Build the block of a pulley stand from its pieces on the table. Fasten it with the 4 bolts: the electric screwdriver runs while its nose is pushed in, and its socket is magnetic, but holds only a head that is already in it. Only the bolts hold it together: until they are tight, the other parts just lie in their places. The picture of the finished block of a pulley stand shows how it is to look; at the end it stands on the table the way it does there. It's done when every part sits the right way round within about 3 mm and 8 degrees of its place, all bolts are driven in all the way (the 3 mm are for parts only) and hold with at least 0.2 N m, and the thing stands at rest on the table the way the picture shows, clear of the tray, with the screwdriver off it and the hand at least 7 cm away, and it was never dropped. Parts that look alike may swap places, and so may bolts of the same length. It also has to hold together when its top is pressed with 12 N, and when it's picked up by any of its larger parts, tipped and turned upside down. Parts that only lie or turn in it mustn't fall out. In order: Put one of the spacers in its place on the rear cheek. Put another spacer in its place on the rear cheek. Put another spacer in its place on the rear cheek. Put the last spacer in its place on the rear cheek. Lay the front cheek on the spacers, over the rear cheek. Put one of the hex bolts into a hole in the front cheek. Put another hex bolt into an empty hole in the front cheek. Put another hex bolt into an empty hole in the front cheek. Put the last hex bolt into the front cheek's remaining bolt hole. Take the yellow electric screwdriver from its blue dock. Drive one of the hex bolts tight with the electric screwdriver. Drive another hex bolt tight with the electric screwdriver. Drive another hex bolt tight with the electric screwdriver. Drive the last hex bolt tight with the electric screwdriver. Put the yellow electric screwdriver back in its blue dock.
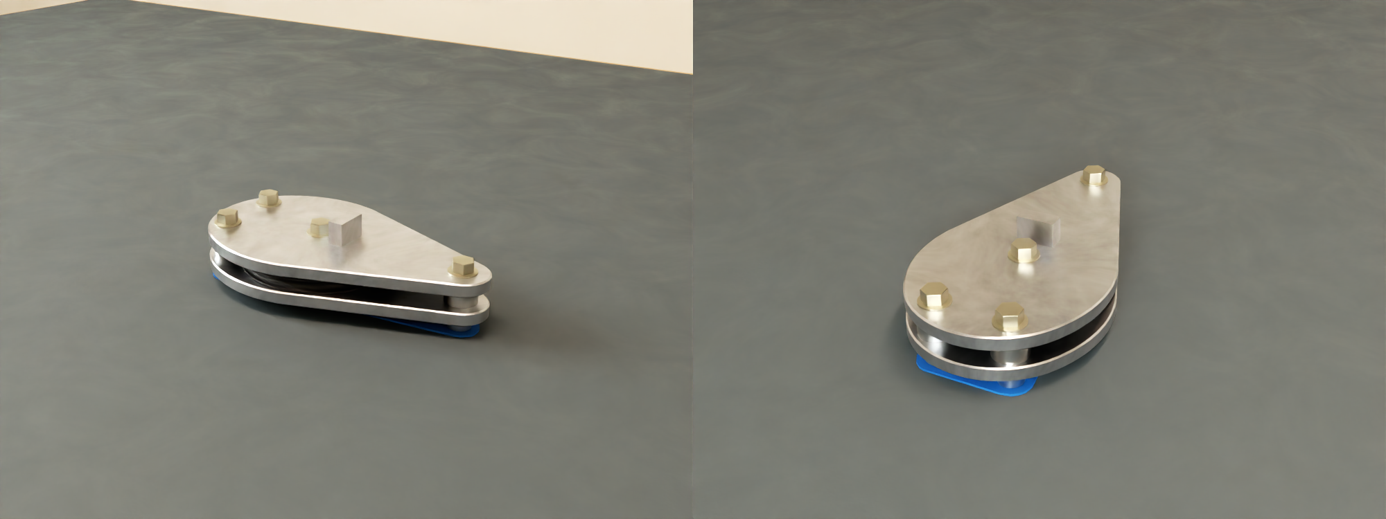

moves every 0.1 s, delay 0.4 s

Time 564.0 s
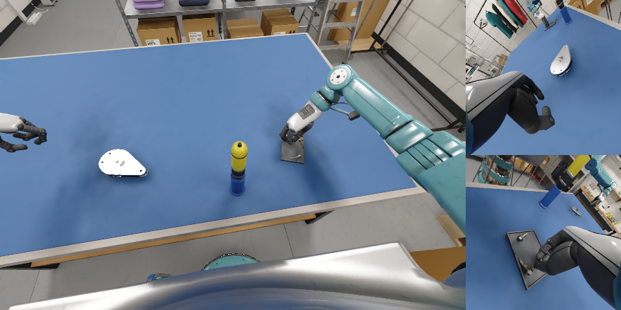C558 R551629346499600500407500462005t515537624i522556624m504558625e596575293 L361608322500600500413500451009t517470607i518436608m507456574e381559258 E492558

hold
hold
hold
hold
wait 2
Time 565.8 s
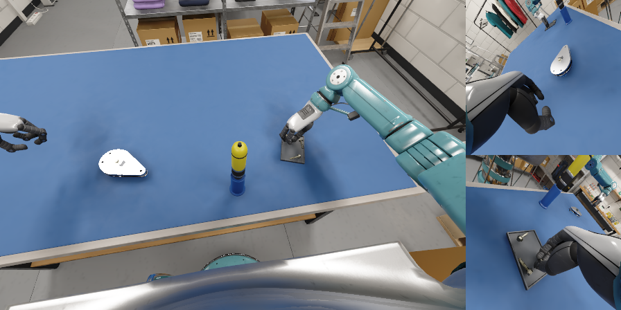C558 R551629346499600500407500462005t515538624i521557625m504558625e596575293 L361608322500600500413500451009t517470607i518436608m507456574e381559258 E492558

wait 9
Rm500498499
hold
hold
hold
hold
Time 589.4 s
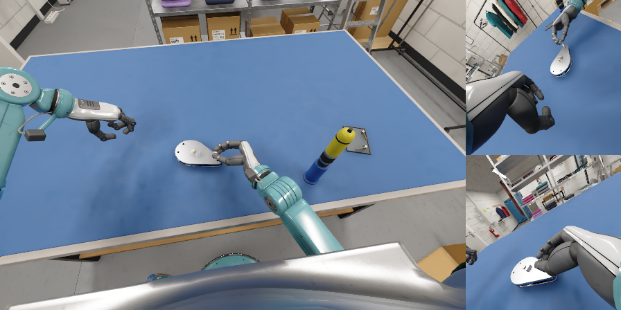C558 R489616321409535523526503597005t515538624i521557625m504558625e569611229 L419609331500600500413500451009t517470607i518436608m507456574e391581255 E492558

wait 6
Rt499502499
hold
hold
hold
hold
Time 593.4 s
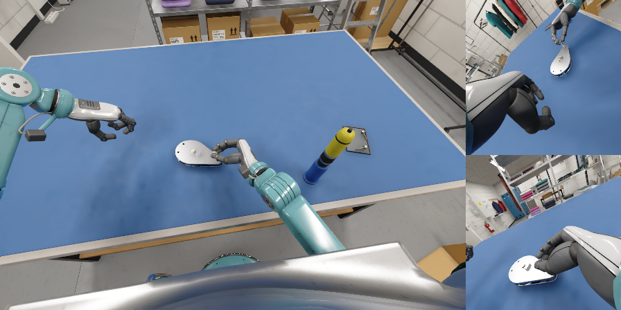C558 R488617322412541522526503596005t515538624i521557625m504558625e569612232 L419609331500600500413500451009t517470607i518436608m507456574e391581255 E492558

R501503500501500505500
R502503500502500508500t501503499
R503503499502500510500
R504503498503500511500t500503499
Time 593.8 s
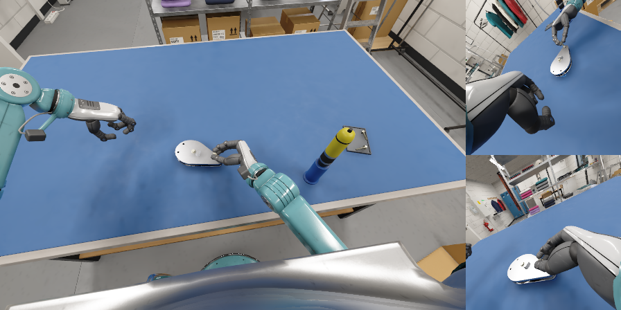C558 R488618321412542522526504596005t515538624i521557625m504558625e571612233 L419609331500600500413500451009t517470607i518436608m507456574e391581255 E492558

R504502499503500509500
hold
hold
hold
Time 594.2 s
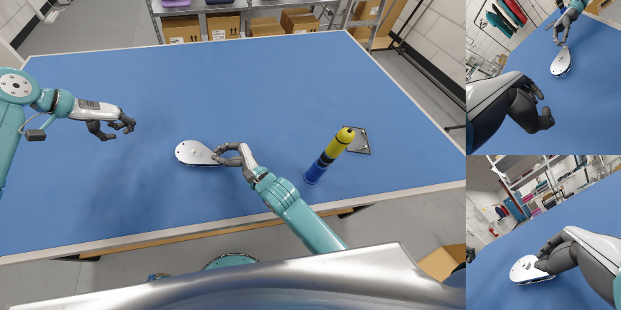C559 R484619323408532524527504596005t515538624i521557625m504558625e568611233 L415609333500600500412500452009t517470607i518436608m507456574e386580257 E492558

hold
hold
hold
hold
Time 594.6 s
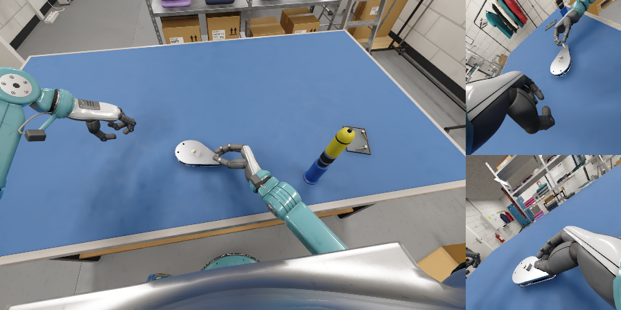C558 R489619321406524524525504597005t515538624i521557625m504558625e575611231 L419609331500600500413500451009t517470607i518436608m507456574e391581255 E492558

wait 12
R500501500500500501500
R501503499501500504500
R502505499501500505500
R502505500
R501505500
R500505500
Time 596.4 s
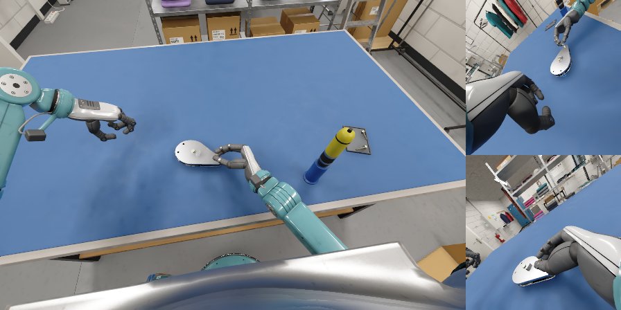C558 R489619321406523524525504597005t515538624i521557625m504558625e575611231 L419609331500600500413500451009t517470607i518436608m507456574e391581255 E492558

R500504500t499503499
R500502500
hold
hold
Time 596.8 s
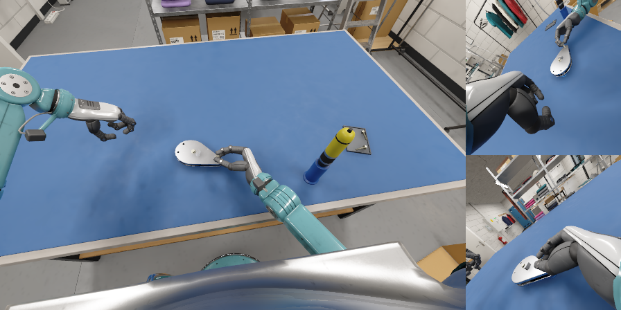C558 R490621321405519524525504597005t515538624i521557625m504558625e575611230 L419609331500600500413500451009t517470607i518436608m507456574e391581255 E492558

hold
hold
Rt500501500m500499500
Rt500499500i500501500m500501500
hold
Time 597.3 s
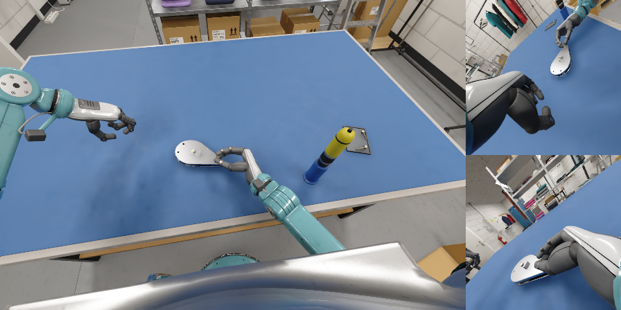C558 R490622321405519524525504597005t515538624i521557625m504558625e575611230 L419609331500600500413500451009t517470607i518436608m507456574e391581255 E492558

Rt500498500i500502500m500502500
Rt500498500i500503500m500503500
Rt500497500i500504500m500504500
Rt500496500m500504500
Rt500497500i500501500
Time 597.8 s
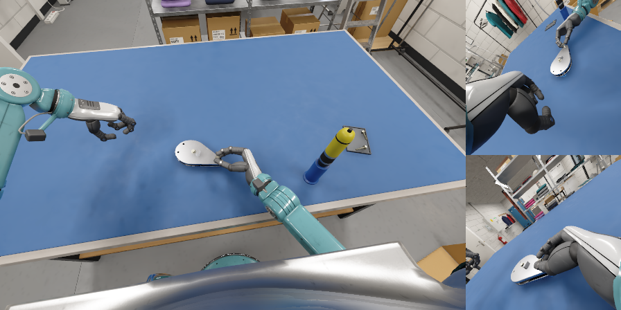C558 R490622321405519524525504597007t515537624i521558625m504559625e575611230 L419609331500600500413500451009t517470607i518436608m507456574e391581255 E492558

Rt500497500m500501500
Rm500499500
Rt501494500i500506501m500504500
Rt501493500i500507501m500506500
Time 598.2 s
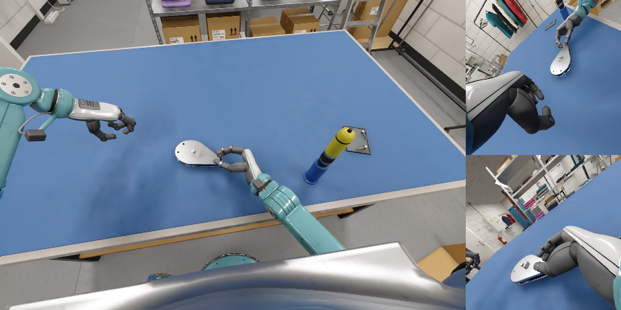C558 R490622321405519524525504597014t515534624i521562625m504563625e575611230 L419609331500600500413500451009t517470607i518436608m507456574e391581255 E492558

Rm500505500
Rt500497500
hold
hold
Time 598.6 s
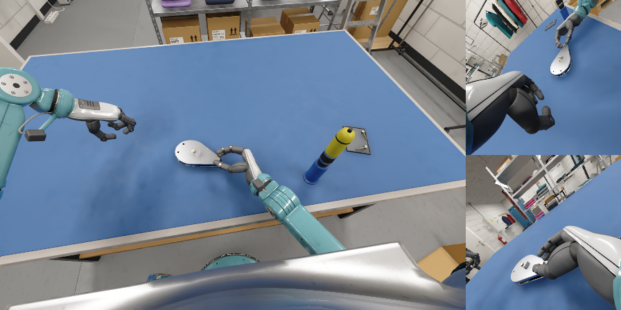C558 R490622321405519524525504597022t515528624i521565625m504566625e575611230 L419609331500600500413500451009t517470607i518436608m507456574e391581255 E492558

R501496499
R504490499
R506487499
R507486499
R506489499
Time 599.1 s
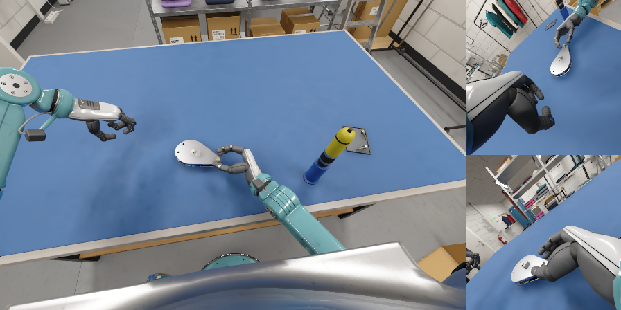C558 R490622321405519524525504597030t515524624i521569626m504569625e575611230 L419609331500600500413500451009t517470607i518436608m507456574e391581255 E492558

R503495499
hold
hold
hold
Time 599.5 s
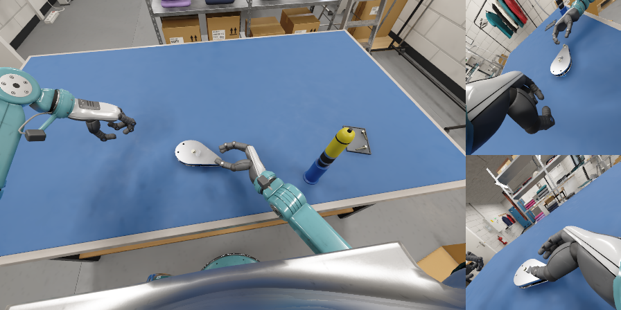C559 R488616322405519525526504596030t515524624i521569626m504569625e572610230 L415609333500600500412500452009t517470607i518436608m507456574e386580257 E492558

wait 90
B500506500
B500520500
B499533501
B499538501
B500531500
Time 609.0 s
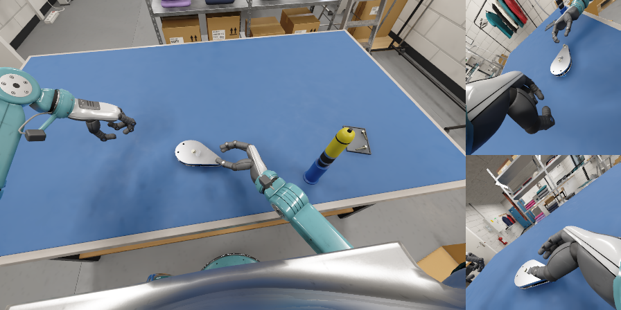C558 R493616320405519524525504597030t515524624i521569626m504569625e578610230 L419609331500600500413500451009t517470607i518436608m507456574e391581255 E492558

B500515500
hold
hold
hold
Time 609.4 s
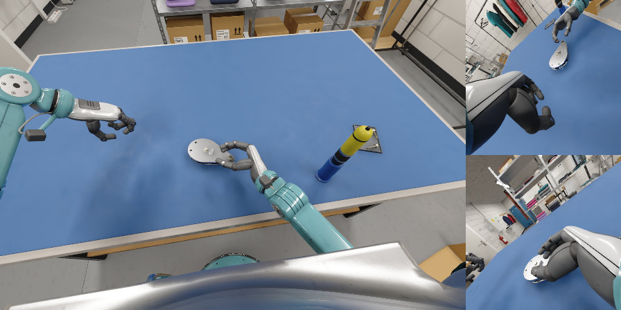C558 R487618322405519524526504597030t515524624i521569626m504569625e573612231 L413611333500600500413500451009t517470607i518436608m507456574e385582258 E492558

hold
hold
hold
hold
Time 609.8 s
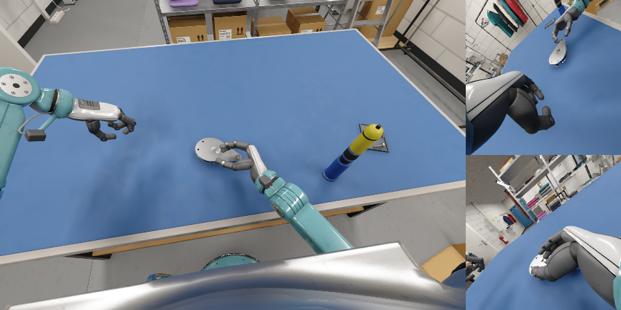C557 R494613326405519526527504596030t515524624i521569626m504569625e578607233 L421606338500600500412500453009t517470607i518436608m507456574e391578262 E492558

hold
hold
hold
hold
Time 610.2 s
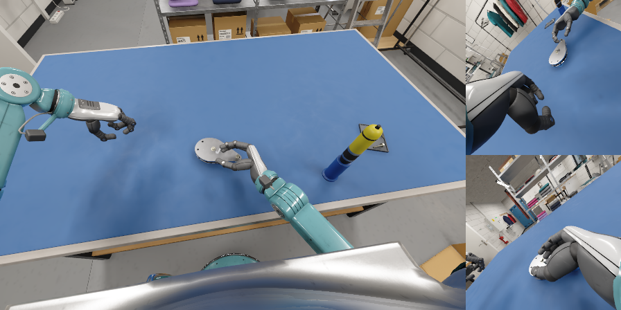C557 R494613326405519526527504596030t515524624i521569626m504569625e578607233 L421606338500600500412500453009t517470607i518436608m507456574e391578262 E492558

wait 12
R502499500 L502500500
R506496502498500498500 L508500501
R514490504496501495500t500501500m500499500 L516500503
R524481508494502492500 L528500505
R534474511491502489500i500499500 L534500506
R540469514489502487500t500501500 L529500505
R544468515488503486500t500501500m500499500 L519500504
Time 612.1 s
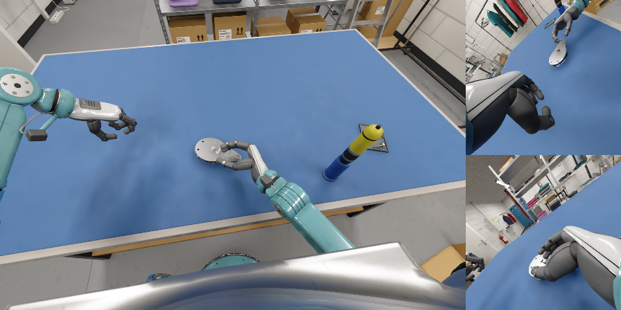C557 R495612326406521525527505596030t515524624i521569626m504569625e579606234 L422606338500600500412500453009t517470607i518436608m507456574e392578262 E492558

R545468515488503485500i500499500e535478543 L509500502
R546470514489503485500t500501500i500498500
R548474514489504484500i500499500m500499500
R550478514489505484500i500498500
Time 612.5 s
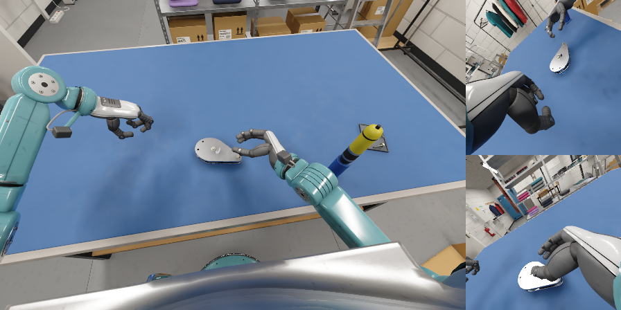C557 R508603330410537525531512594028t515525624i521568626m504568625e590603242 L434606340500600500412500453009t517470607i518436608m507456574e396580266 E492558

R551481514490506484500t500505499i500496499m500498499
R552484514490506485500t500509498i500493498m500497499e525467524
R552488514491507485500t501512497i500492498m500496499
R553492514491508485500
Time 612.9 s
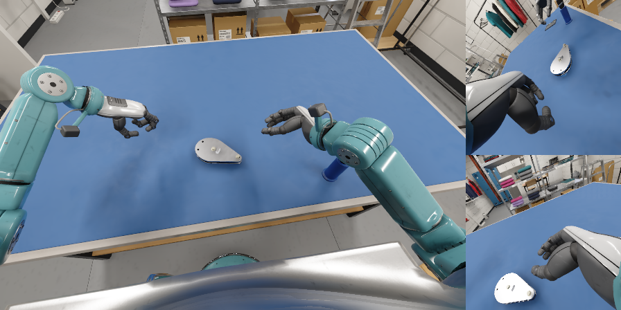C557 R526593335420556522538519590026t515526624i521567626m504567625e604593259 L436606340500600500412500453009t517470607i518436608m507456574e397580267 E492558

R554498513492509486500t501509497i500495498m500496499
R554503513493510486500t500503500i500498500m500498500
R553508513493511487500i500499500m500498500
R552512512493512487500
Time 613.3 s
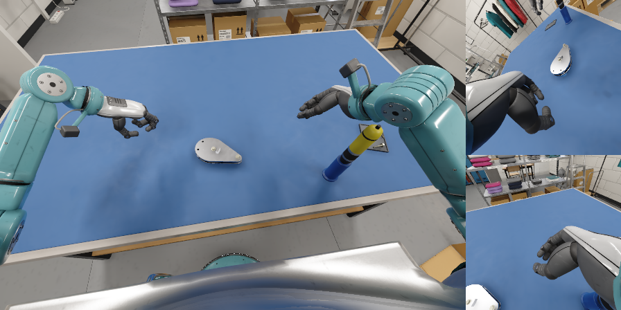C557 R551585341438577518552523582012t516534623i521560624m504564624e614580268 L436606340500600500412500453009t517470607i518436608m507456574e397580267 E492558

R551517510494513488500t499490503i500506502m500502501
R550520509495514489500m500502501
R548523509495515490500t499493502
R547525510495515491500
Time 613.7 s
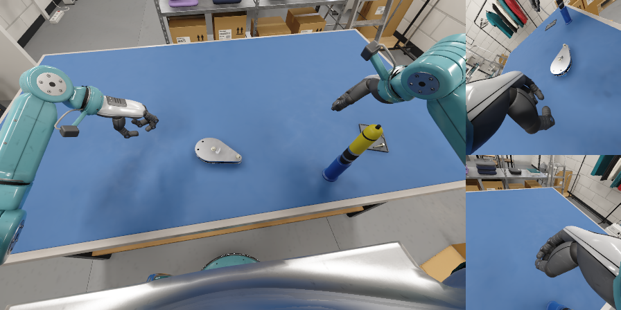C557 R574587346457589516567520571003t516541621i521556623m504561624e620571270 L436606340500600500412500453009t517470607i518436608m507456574e397580267 E492558

R547526510495516491500e499498504
R548528508494517491500
R549528508494518491500
R548527508493518492500
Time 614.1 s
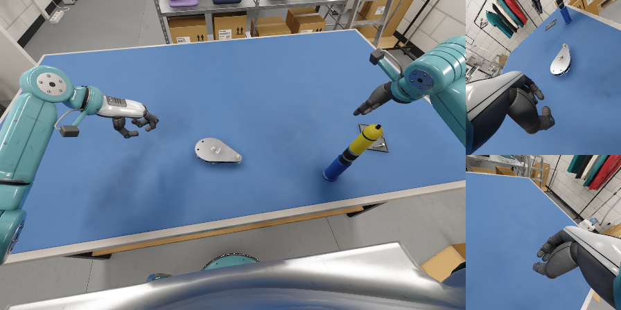C557 R595595350474595515582514555015t515532624i521561625m504562625e622568268 L436606340500600500412500453009t517470607i518436608m507456574e397580267 E492558

R544525509492518492500
R537521509493516493500
R525515507495511494500
R515508505497507496500
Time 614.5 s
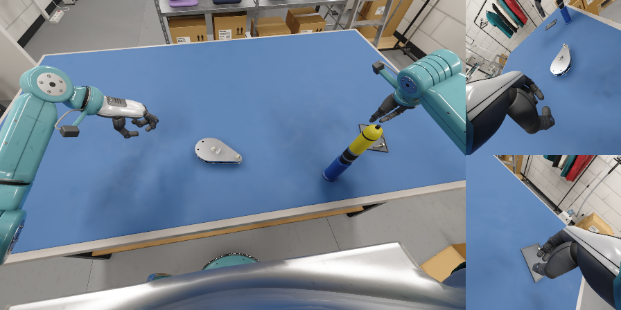C557 R617606353489599510594507533015t515531624i521562625m504562625e621569271 L436606340500600500412500453009t517470607i518436608m507456574e397580267 E492558

R507504503
hold
hold
hold
